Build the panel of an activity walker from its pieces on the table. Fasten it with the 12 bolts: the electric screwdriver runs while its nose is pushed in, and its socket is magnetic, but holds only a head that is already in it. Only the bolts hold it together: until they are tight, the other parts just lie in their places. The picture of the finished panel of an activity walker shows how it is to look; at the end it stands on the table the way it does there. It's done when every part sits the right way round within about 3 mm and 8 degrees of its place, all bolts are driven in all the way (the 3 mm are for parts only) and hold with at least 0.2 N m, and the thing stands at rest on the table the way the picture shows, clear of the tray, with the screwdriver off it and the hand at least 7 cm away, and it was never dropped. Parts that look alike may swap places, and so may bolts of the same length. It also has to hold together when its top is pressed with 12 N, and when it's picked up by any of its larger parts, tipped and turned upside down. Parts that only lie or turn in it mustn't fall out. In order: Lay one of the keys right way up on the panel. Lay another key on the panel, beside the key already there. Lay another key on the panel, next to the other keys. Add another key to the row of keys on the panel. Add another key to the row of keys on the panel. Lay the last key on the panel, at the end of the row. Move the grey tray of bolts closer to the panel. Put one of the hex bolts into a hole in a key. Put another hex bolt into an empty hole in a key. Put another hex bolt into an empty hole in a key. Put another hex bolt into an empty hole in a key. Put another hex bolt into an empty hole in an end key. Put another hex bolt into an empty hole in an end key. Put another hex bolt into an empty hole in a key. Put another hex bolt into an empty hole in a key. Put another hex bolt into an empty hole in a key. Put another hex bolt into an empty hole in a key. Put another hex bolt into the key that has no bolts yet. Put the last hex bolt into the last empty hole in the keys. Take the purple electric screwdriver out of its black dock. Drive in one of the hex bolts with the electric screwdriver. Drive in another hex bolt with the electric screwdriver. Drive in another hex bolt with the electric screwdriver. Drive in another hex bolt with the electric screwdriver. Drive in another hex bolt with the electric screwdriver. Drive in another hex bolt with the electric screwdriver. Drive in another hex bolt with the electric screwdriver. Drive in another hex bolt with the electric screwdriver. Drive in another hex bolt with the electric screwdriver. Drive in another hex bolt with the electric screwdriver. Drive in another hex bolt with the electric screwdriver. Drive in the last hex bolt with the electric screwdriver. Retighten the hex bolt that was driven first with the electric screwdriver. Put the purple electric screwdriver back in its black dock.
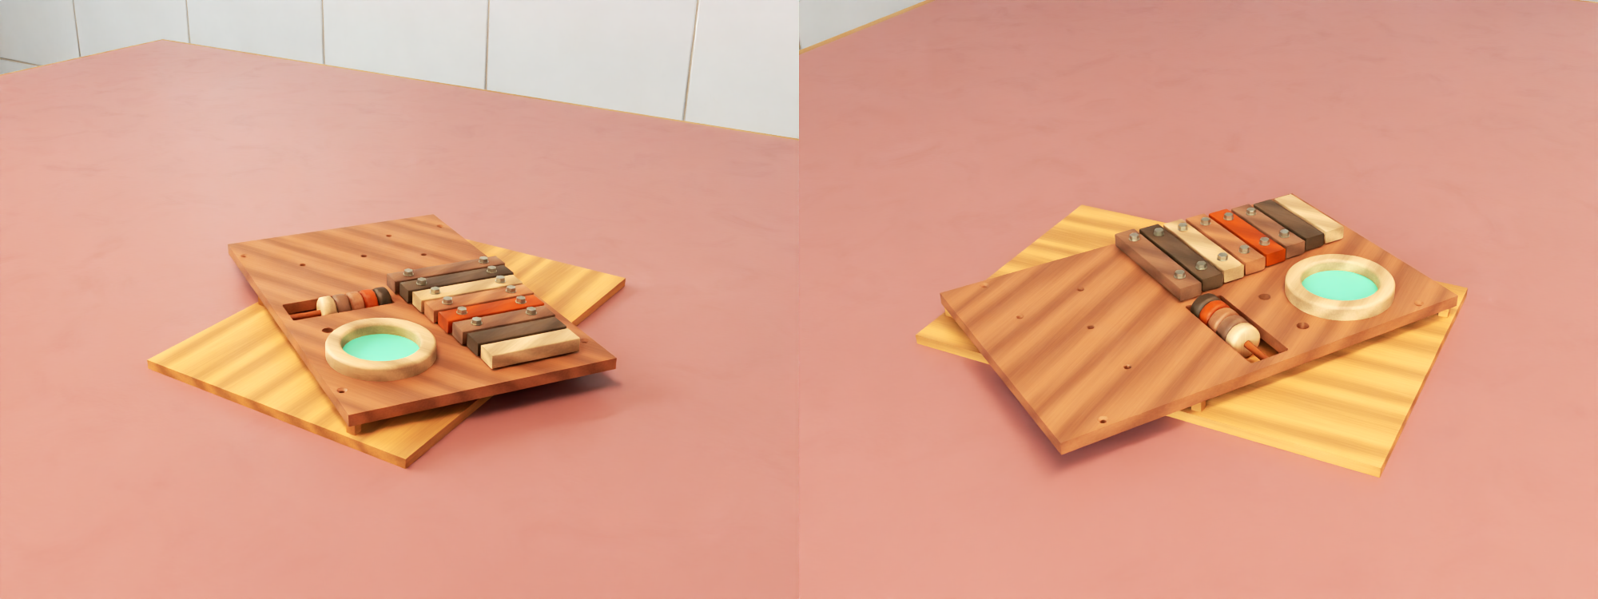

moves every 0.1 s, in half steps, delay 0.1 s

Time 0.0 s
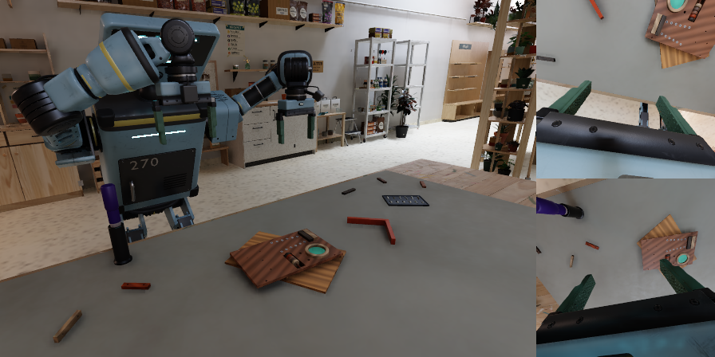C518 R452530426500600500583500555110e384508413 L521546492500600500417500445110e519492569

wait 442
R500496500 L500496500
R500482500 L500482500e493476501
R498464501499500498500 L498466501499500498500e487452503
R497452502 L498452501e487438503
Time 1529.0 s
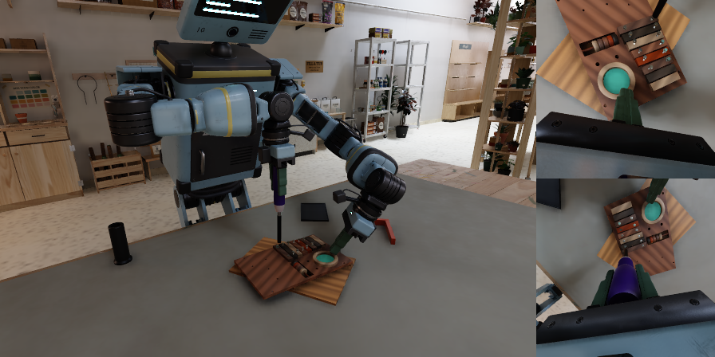C518 R504568434502600501538500407034e433514402 L539607423447584506512501599000e560548496

hold
hold
hold
hold
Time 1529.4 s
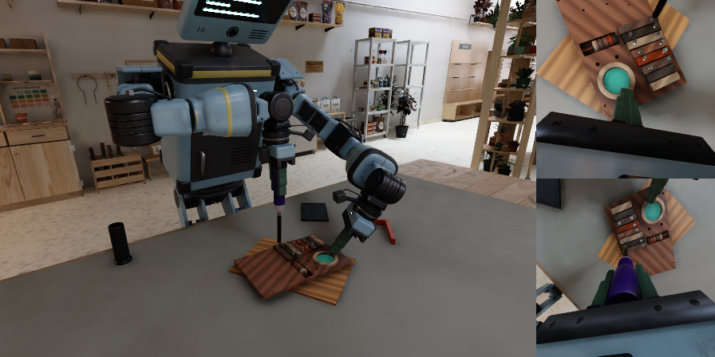C518 R504568434502600501538500407034e433514402 L539607423447584506512501599000e560548496

hold
hold
hold
hold
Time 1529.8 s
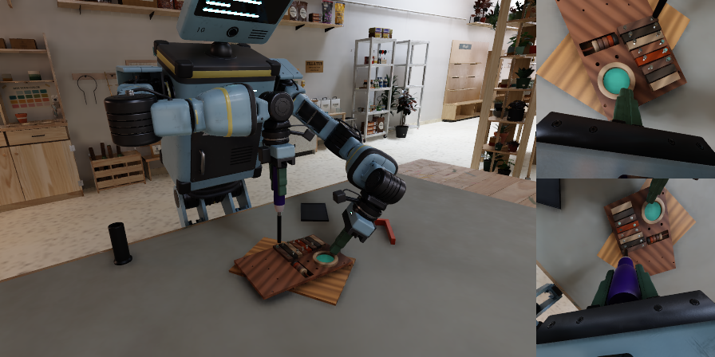C518 R504568434502600501538500407034e433514402 L539607423447584506512501599000e560548496

hold
hold
hold
hold
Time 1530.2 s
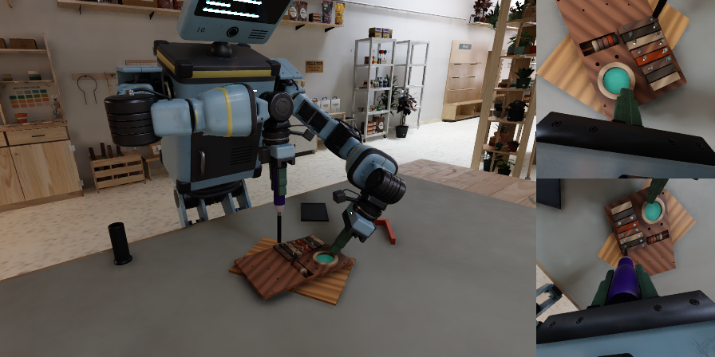C518 R504568434502600501538500407034e433514402 L539607423447584506512501599000e560548496

hold
hold
hold
hold
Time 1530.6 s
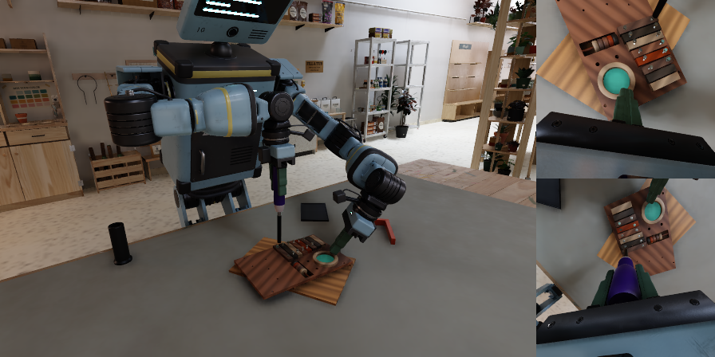C518 R504568434502600501538500407034e433514402 L539607423447584506512501599000e560548496

hold
hold
hold
hold
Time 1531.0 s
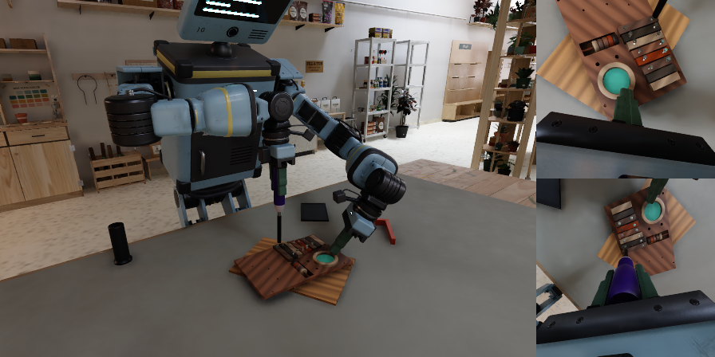C518 R504568434502600501538500407034e433514402 L539607423447584506512501599000e560548496

hold
hold
hold
hold
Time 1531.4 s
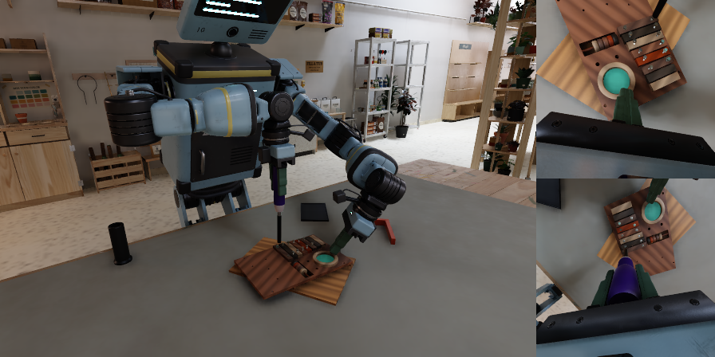C518 R504568434502600501538500407034e433514402 L539607423447584506512501599000e560548496

hold
hold
hold
hold
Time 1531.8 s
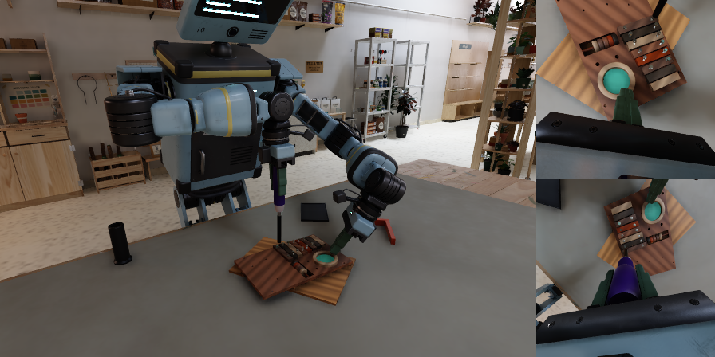C518 R504568434502600501538500407034e433514402 L539607423447584506512501599000e560548496

hold
hold
hold
hold
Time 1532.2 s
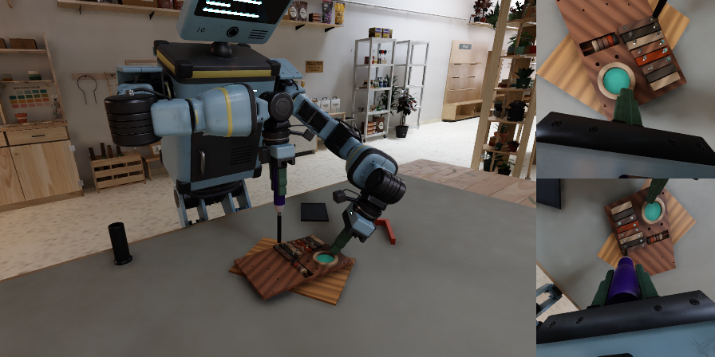C518 R504568434502600501538500407034e433514402 L539607423447584506512501599000e560548496

hold
hold
hold
hold
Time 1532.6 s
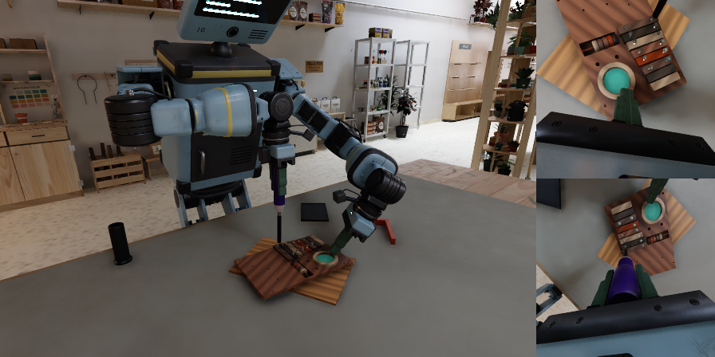C518 R504568434502600501538500407034e433514402 L539607423447584506512501599000e560548496

hold
hold
hold
hold
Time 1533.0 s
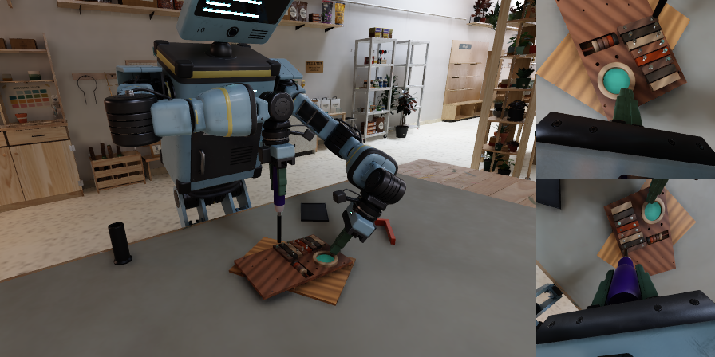C518 R504568434502600501538500407034e433514402 L539607423447584506512501599000e560548496

hold
hold
hold
hold
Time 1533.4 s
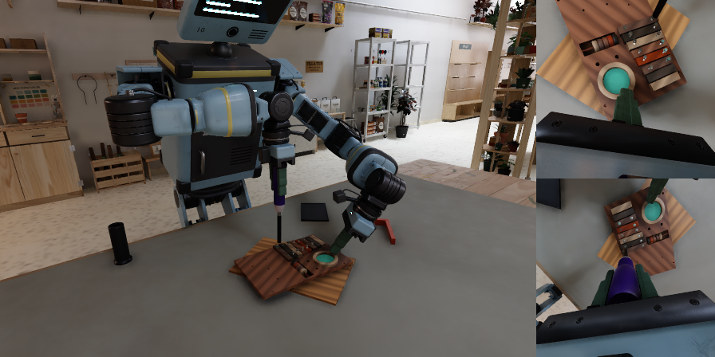C518 R504568434502600501538500407034e433514402 L539607423447584506512501599000e560548496

hold
hold
hold
hold
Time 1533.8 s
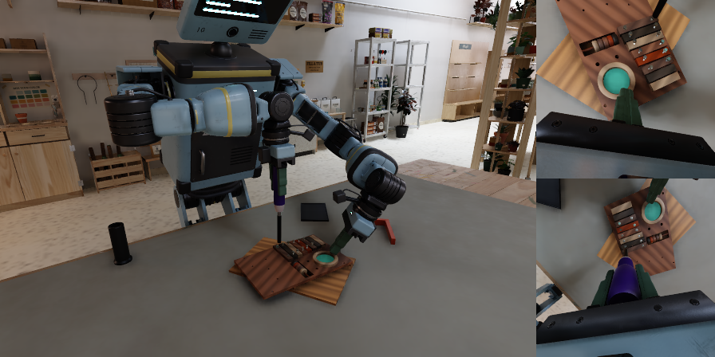C518 R504568434502600501538500407034e433514402 L539607423447584506512501599000e560548496

hold
hold
hold
hold
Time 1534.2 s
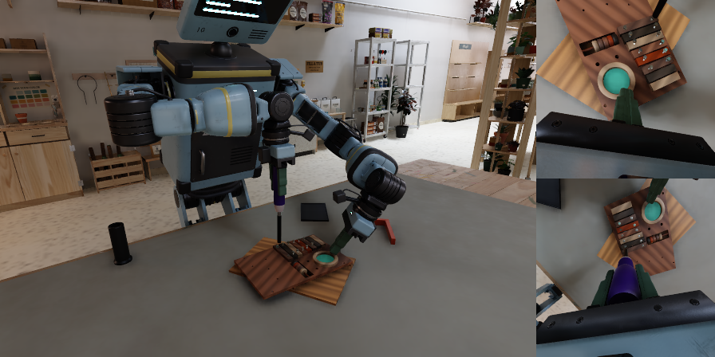C518 R504568434502600501538500407034e433514402 L539607423447584506512501599000e560548496

hold
hold
hold
hold
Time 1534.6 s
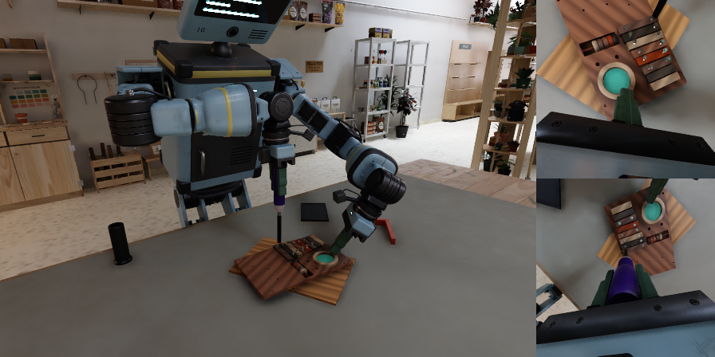C518 R504568434502600501538500407034e433514402 L539607423447584506512501599000e560548496

hold
hold
hold
hold
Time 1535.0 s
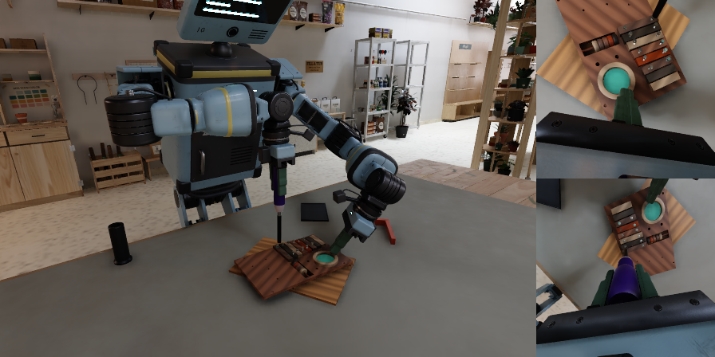C518 R504568434502600501538500407034e433514402 L539607423447584506512501599000e560548496

hold
hold
hold
hold
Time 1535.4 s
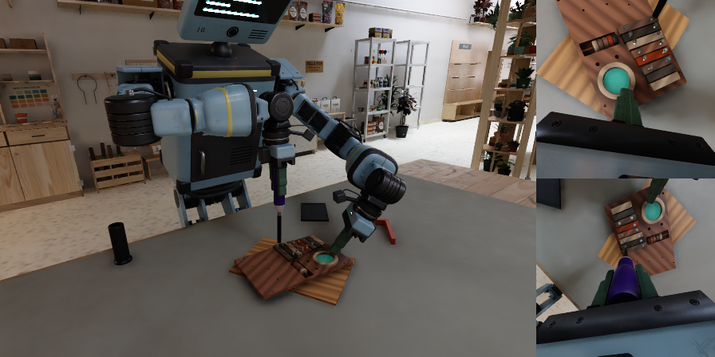C518 R504568434502600501538500407034e433514402 L539607423447584506512501599000e560548496

hold
hold
hold
hold
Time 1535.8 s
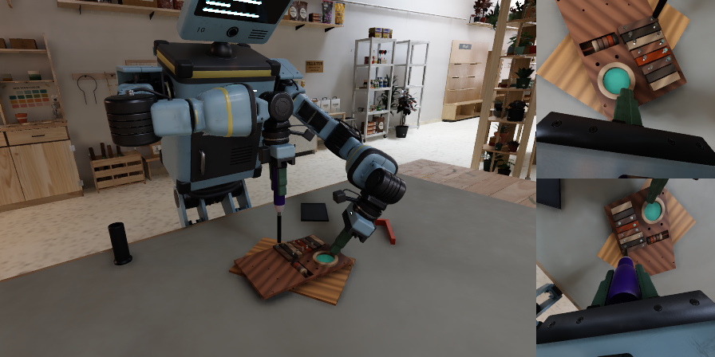C518 R504568434502600501538500407034e433514402 L539607423447584506512501599000e560548496

hold
hold
hold
hold
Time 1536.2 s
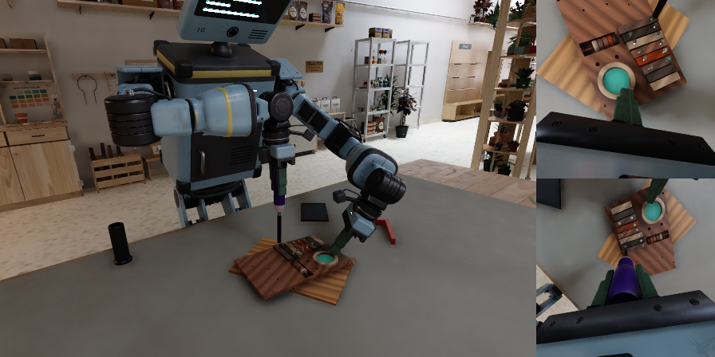C518 R504568434502600501538500407034e433514402 L539607423447584506512501599000e560548496

hold
hold
hold
hold
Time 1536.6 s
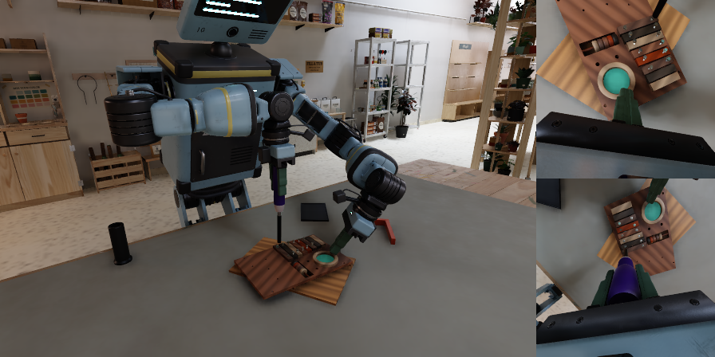C518 R504568434502600501538500407034e433514402 L539607423447584506512501599000e560548496

hold
hold
hold
R503498498501498502500
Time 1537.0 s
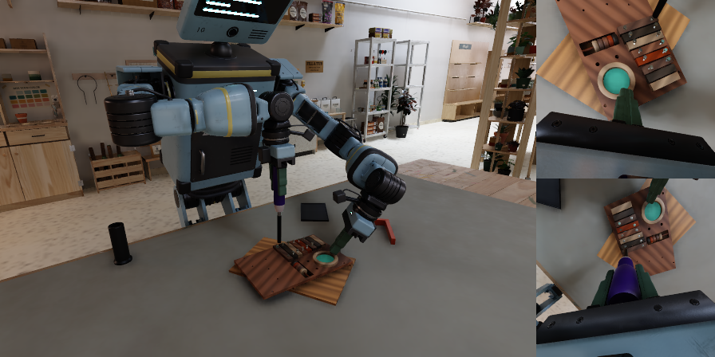C518 R504568434502600501538500407034e433514402 L539607423447584506512501599000e560548496

R503498495501492502500
R504498492500486500500e500492500
R505500491500486500500
R505500493500490500500
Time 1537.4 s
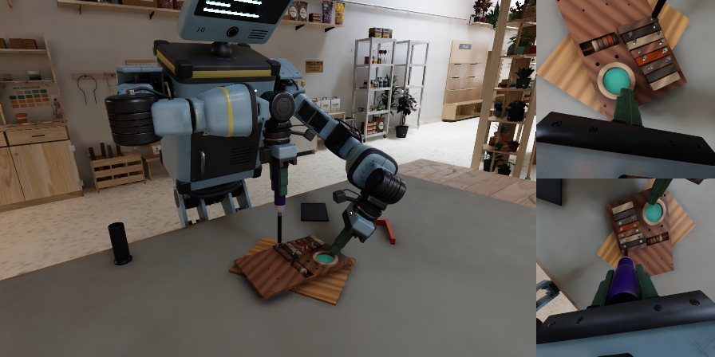C518 R505568433502600501543500410034e433514402 L539607423447584506512501599000e560548496

R503500498502494499500
hold
R500500497500500500500
hold
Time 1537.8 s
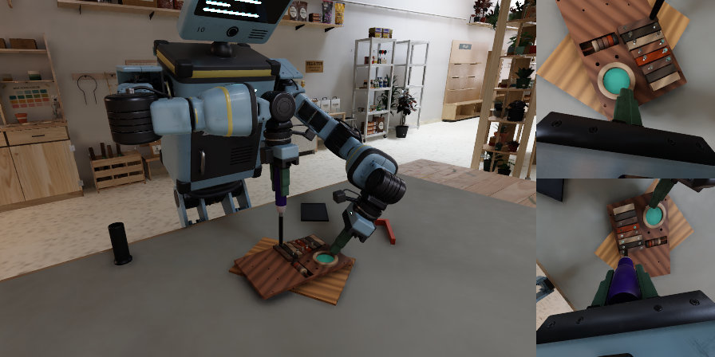C518 R505568432502600502548501412034e433514402 L539607423447584506512501599000e560548496

hold
hold
hold
hold
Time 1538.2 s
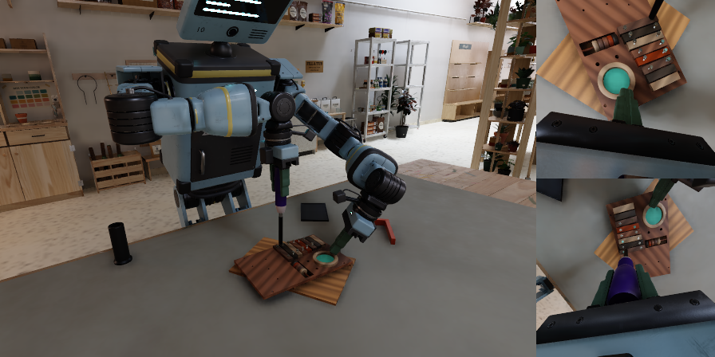C518 R505568432502600502548500412034e433514402 L539607423447584506512501599000e560548496

hold
hold
hold
hold
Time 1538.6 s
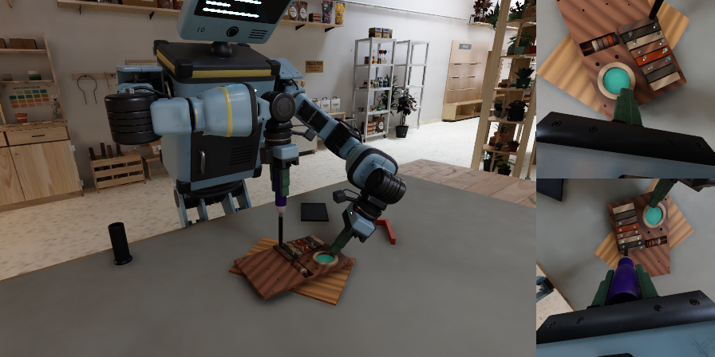C518 R505568432502600502548500412034e433513402 L539607423447584506512501599000e560548496

hold
hold
hold
hold
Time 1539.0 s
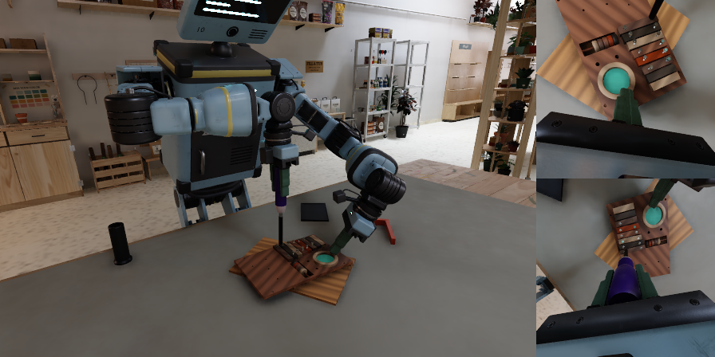C518 R505568432502600502548500412034e433513402 L539607423447584506512501599000e560548496

hold
hold
hold
hold
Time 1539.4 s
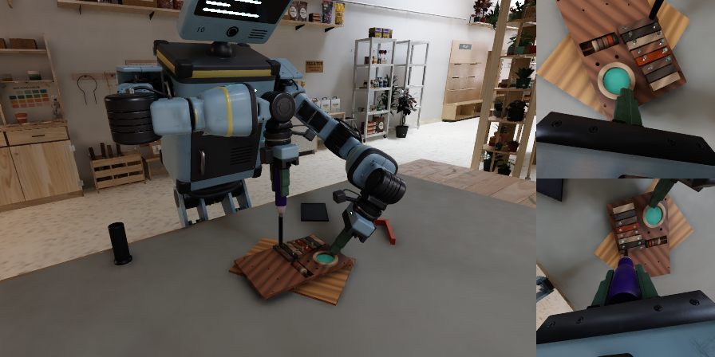C518 R505568432502600502548500412034e433513402 L539607423447584506512501599000e560548496

hold
hold
hold
hold
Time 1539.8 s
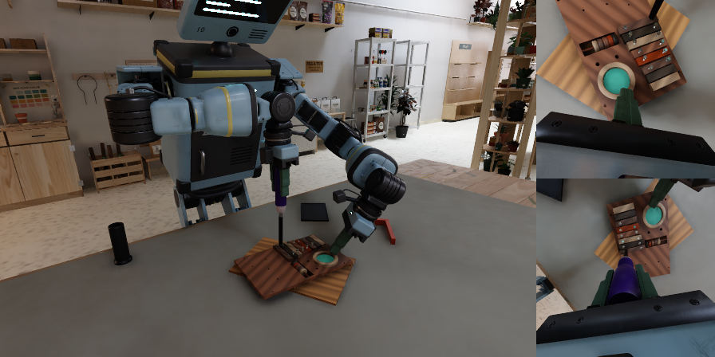C518 R505568432502600502548500412034e433513402 L539607423447584506512501599000e560548496

hold
hold
hold
hold
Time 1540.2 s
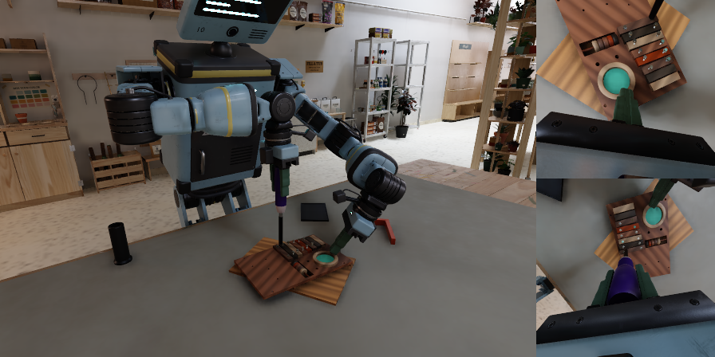C518 R505568432502600502548500412034e433513402 L539607423447584506512501599000e560548496

hold
hold
hold
hold
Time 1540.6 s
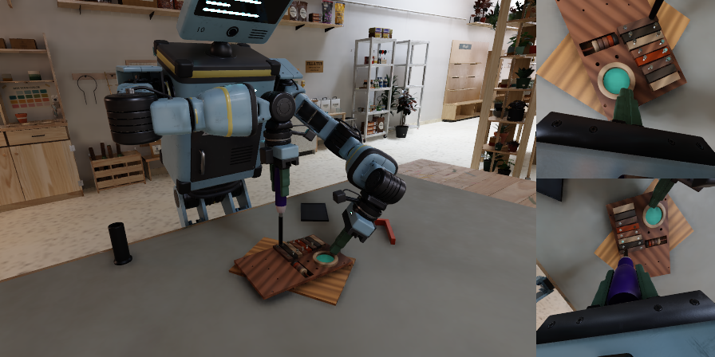C518 R505568432502600502548500412034e433513402 L539607423447584506512501599000e560548496

hold
hold
hold
hold
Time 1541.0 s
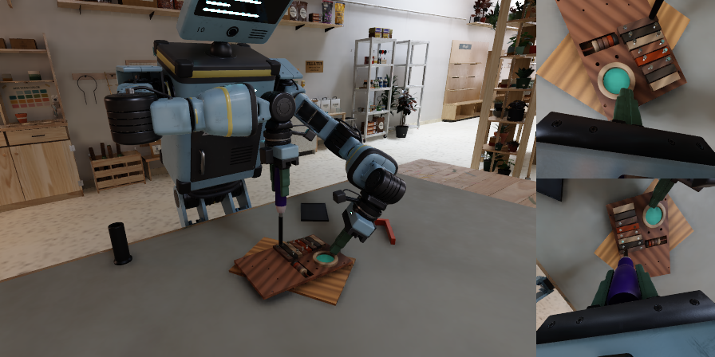C518 R505568432502600502548500412034e433513402 L539607423447584506512501599000e560548496

hold
hold
hold
hold
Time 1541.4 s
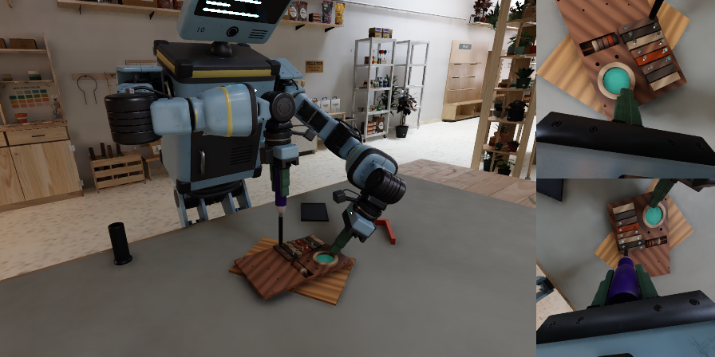C518 R505568432502600502548500412034e433513402 L539607423447584506512501599000e560548496

hold
hold
hold
hold
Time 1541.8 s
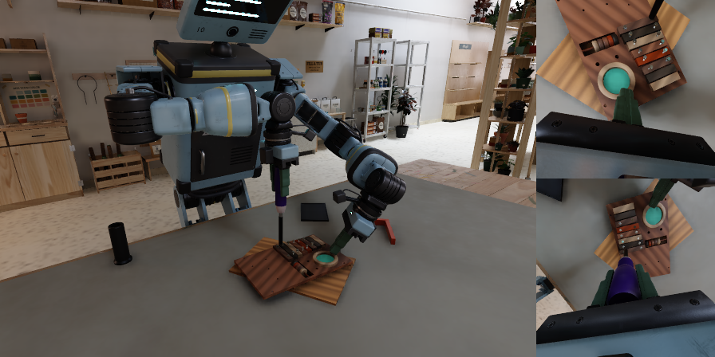C518 R505568432502600502548500412034e433513402 L539607423447584506512501599000e560548496

hold
hold
hold
R501498502
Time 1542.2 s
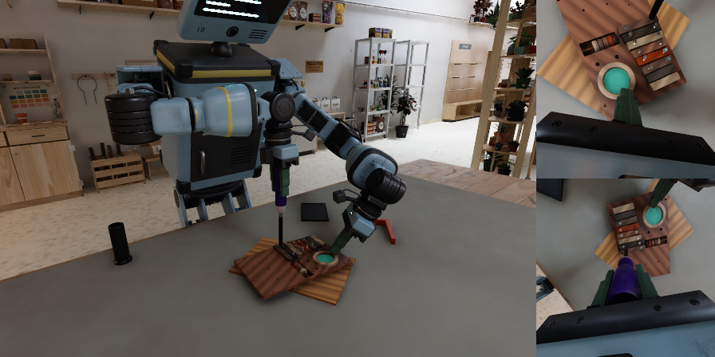C518 R505568432502600502548500412034e433513402 L539607423447584506512501599000e560548496

R505500506
R507500509
R509502511
R507502509
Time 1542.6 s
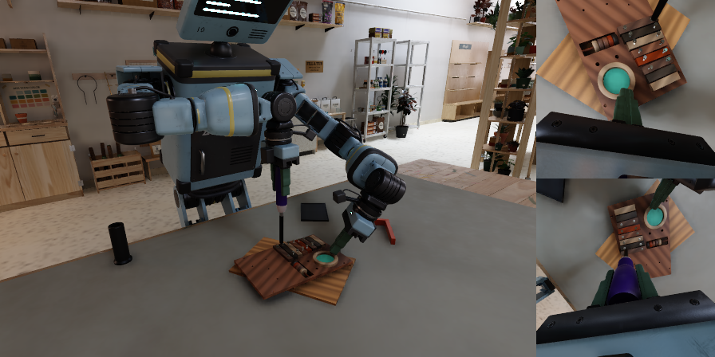C518 R506568433502600502548500412034e434514402 L539607423447584506512501599000e560548496

R505502503
R503502500
R502502499
R502502499
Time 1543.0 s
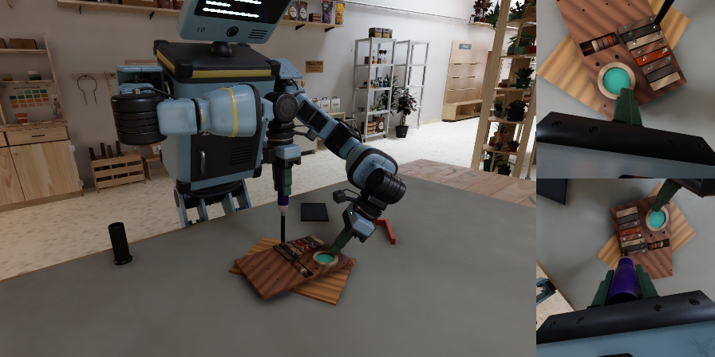C518 R507569435502600502548500412034e436514403 L539607423447584506512501599000e560548496

hold
hold
hold
hold
